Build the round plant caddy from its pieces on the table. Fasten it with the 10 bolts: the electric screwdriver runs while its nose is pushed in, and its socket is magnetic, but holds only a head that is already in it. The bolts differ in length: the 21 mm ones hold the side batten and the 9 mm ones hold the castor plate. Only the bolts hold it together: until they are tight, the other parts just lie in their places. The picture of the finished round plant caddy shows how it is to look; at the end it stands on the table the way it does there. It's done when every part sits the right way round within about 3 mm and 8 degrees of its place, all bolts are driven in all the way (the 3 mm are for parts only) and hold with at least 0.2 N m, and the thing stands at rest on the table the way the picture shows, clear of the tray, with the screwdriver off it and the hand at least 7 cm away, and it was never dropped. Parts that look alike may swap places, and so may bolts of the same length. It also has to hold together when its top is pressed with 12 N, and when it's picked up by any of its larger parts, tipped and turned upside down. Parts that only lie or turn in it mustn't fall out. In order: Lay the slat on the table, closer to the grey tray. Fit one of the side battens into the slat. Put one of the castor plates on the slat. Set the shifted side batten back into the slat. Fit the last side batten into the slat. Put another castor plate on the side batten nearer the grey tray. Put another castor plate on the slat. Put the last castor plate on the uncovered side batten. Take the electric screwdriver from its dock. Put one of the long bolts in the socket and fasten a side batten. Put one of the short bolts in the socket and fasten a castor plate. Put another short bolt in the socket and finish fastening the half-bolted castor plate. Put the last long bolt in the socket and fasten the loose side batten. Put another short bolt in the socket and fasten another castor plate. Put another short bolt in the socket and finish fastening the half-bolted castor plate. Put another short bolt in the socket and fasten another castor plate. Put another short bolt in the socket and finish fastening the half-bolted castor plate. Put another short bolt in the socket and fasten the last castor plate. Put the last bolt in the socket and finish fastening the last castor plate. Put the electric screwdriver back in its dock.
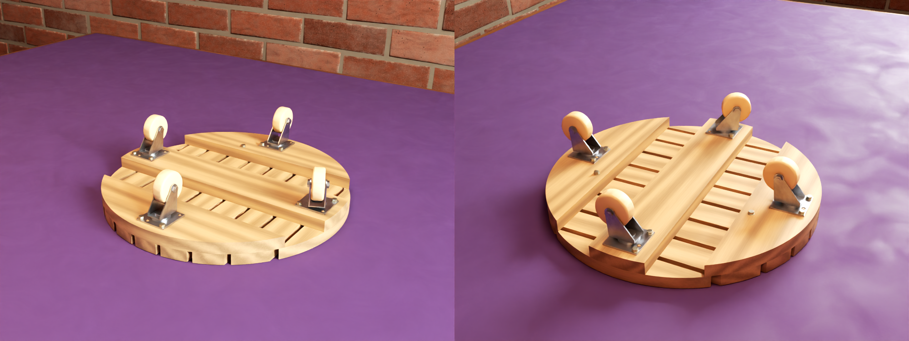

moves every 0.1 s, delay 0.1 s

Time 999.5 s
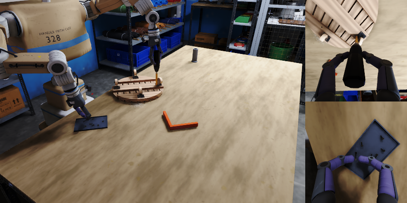C531 R419647458514598517575500434008t500488630i500512631e360566431 L505606538513598487557504582026t500520645i500478646e462524587

hold
hold
hold
hold
hold
Li500545472
hold
hold
hold
hold
Lt500469484
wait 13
L499499501
L499501501
L498503501
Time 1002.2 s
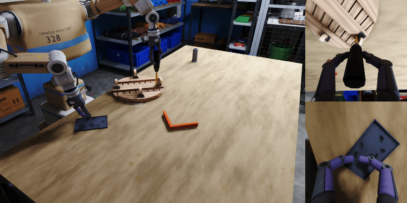C531 R418647458514598517575500434008t500488630i500512631e360566431 L505606538513598487557504582026t500520645i500478646e462525588

L498503502
L498503502
hold
hold
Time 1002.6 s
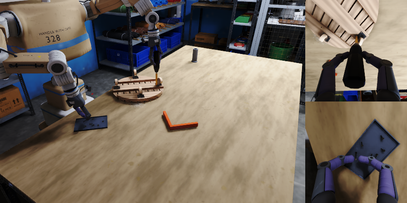C531 R418647458514598517575500434008t500488630i500512631e360566432 L504607538513598486557504582026t500520645i500478646e463525588

L499502502
hold
hold
hold
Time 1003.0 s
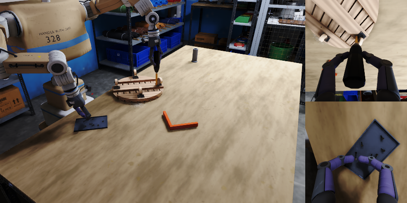C531 R418647458514598517575500434008t500488630i500512631e360566432 L505607538513598486557504582026t500520645i500478646e463525588

Le503512497
L498502502
L498503502
hold
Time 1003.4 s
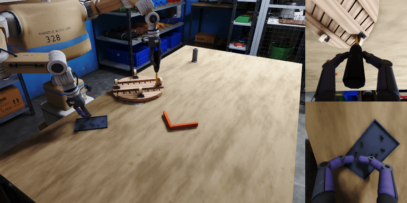C531 R418647458514598517575500434008t500488630i500512631e360566432 L505607538513598486557504582026t500520645i500478646e463527588

L498502502
hold
L499503502
hold
